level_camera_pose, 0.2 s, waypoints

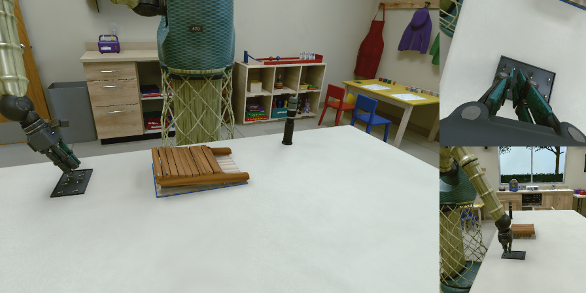R -498 466 778, 43 90 9, 24 -2 -97, 12. Base. Camera 517, 1 45 89, 100 -2 0
R376617444543590509524498403012 B500500500

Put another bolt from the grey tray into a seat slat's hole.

R375617444547588509524498403012
